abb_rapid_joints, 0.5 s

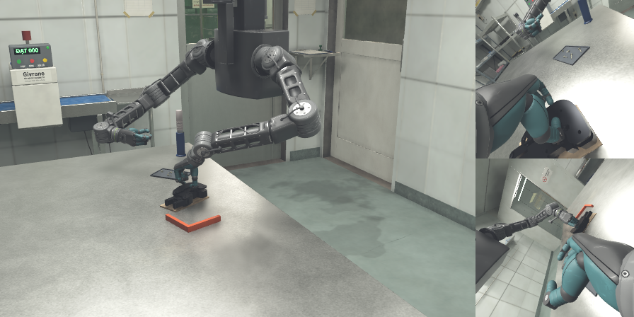R joints 34 43 -51 73 137 -102 -13, 364 -193 162, -95 30 -1, 30 95 -9, 29, tips 16 16 107, 16 78 107, 6 44 74, -10 40 66. L joints 33 60 -62 109 86 -45 -47, 414 171 37, 1 -5 -100, -19 98 -5, 16, tips 16 -25 107, 17 -68 107, 6 -45 63, -10 -43 55. Torso joints 358. Base. Camera 1299 1691 700, -57 -77 -30, -80 60 -1
T_ROB_R: MoveAbsJ [33.9,42.9,-51.4,73.3,137.5,-102.2,-12.9], vmax, fine, tool0;
T_ROB_R: g_MoveTo 29.4;
T_ROB_R: Set_thumb [16.0,16.4,106.9];
T_ROB_R: Set_index [16.0,77.7,107.3];
T_ROB_R: Set_middle [6.5,43.8,73.8];
T_ROB_R: Set_ring [-10.0,40.4,65.6];
T_ROB_L: MoveAbsJ [33.2,59.6,-62.4,109.2,85.9,-45.3,-46.9], vmax, fine, tool0;
T_ROB_L: g_MoveTo 16.3;
T_ROB_L: Set_thumb [16.0,-25.3,107.0];
T_ROB_L: Set_index [17.4,-68.0,107.0];
T_ROB_L: Set_middle [6.2,-45.1,62.7];
T_ROB_L: Set_ring [-10.1,-42.8,55.5];
Set_torso [358.0];
Set_base [0.0,0.0,0.0];

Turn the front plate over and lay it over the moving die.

T_ROB_R: MoveAbsJ [33.8,42.9,-51.4,73.3,137.5,-102.1,-13.0], vmax, fine, tool0;
T_ROB_R: g_MoveTo 29.5;
T_ROB_R: Set_thumb [16.0,15.8,106.9];
T_ROB_R: Set_index [15.9,78.2,107.7];
T_ROB_R: Set_middle [5.7,43.9,74.1];
T_ROB_R: Set_ring [-10.1,40.4,65.7];
T_ROB_L: MoveAbsJ [33.0,59.3,-62.5,108.3,86.6,-45.5,-47.6], vmax, fine, tool0;
T_ROB_L: g_MoveTo 1.5;
T_ROB_L: Set_thumb [15.7,-35.4,103.0];
T_ROB_L: Set_index [19.2,-58.8,102.8];
T_ROB_L: Set_middle [6.2,-44.5,63.0];
T_ROB_L: Set_ring [-10.0,-42.8,55.4];
Set_base [-0.1,0.0,0.0];
